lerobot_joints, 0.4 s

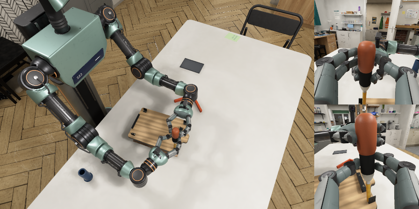R joints 39 8 52 95 -84 0, 656 -82 203, 19 98 -2, 98 -19 3, 23, tips 0 -19 145, 12 21 146, -12 21 146. L joints 41 -8 55 84 -76 5, 657 -70 251, 16 -99 3, -99 -16 -1, 28, tips 0 22 145, 12 -23 146, -12 -23 146. Torso joints 671. Base. Camera 831 -444 1088, -32 46 -83, 86 51 -5
{"right_j1.pos": 39.1, "right_j2.pos": 7.9, "right_j3.pos": 51.8, "right_j4.pos": 95.2, "right_j5.pos": -83.7, "right_j6.pos": -0.5, "right_grip.pos": 18, "right_thumb_x.pos": 0.0, "right_thumb_y.pos": -18.7, "right_thumb_z.pos": 144.7, "right_index_x.pos": 11.5, "right_index_y.pos": 21.1, "right_index_z.pos": 146.3, "right_middle_x.pos": -11.5, "right_middle_y.pos": 20.8, "right_middle_z.pos": 146.2, "left_j1.pos": 41.1, "left_j2.pos": -8.3, "left_j3.pos": 55.0, "left_j4.pos": 84.1, "left_j5.pos": -76.1, "left_j6.pos": 5.2, "left_grip.pos": 22, "left_thumb_x.pos": 0.0, "left_thumb_y.pos": 21.9, "left_thumb_z.pos": 144.5, "left_index_x.pos": 11.5, "left_index_y.pos": -22.8, "left_index_z.pos": 145.6, "left_middle_x.pos": -11.5, "left_middle_y.pos": -22.7, "left_middle_z.pos": 145.7, "t1.pos": 671.0, "forward.pos": 0.0, "left.pos": 0.0, "turn_left.pos": 0.0}

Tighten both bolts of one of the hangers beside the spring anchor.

{"right_j1.pos": 38.9, "right_j2.pos": 8.0, "right_j3.pos": 52.6, "right_j4.pos": 95.3, "right_j5.pos": -83.7, "right_j6.pos": 0.0, "right_grip.pos": 6, "right_thumb_x.pos": 0.0, "right_thumb_y.pos": 12.4, "right_thumb_z.pos": 127.3, "right_index_x.pos": 11.5, "right_index_y.pos": -6.3, "right_index_z.pos": 134.5, "right_middle_x.pos": -11.5, "right_middle_y.pos": -6.1, "right_middle_z.pos": 134.2, "left_j1.pos": 41.0, "left_j2.pos": -8.3, "left_j3.pos": 55.5, "left_j4.pos": 84.0, "left_j5.pos": -76.2, "left_j6.pos": 5.6, "left_grip.pos": 10, "left_thumb_x.pos": 0.0, "left_thumb_y.pos": -9.3, "left_thumb_z.pos": 129.4, "left_index_x.pos": 11.5, "left_index_y.pos": 2.0, "left_index_z.pos": 135.8, "left_middle_x.pos": -11.5, "left_middle_y.pos": 1.2, "left_middle_z.pos": 136.3, "t1.pos": 671.3, "forward.pos": 0.0, "left.pos": 0.1, "turn_left.pos": 0.0}
